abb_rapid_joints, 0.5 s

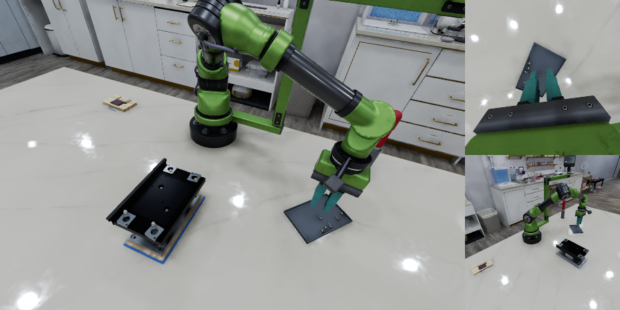R joints -21 47 60 94 -71 81 -104, 229 385 86, 5 -6 -100, -9 -99 6, 18. Camera 607 294 500, -70 -25 -67, -38 92 6
MoveAbsJ [-20.9,47.4,60.1,94.5,-70.9,81.3,-104.3], vmax, fine, tool0;
g_MoveTo 18.0;

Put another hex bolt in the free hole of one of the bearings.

MoveAbsJ [-24.9,50.0,60.9,95.7,-77.8,75.4,-113.6], vmax, fine, tool0;
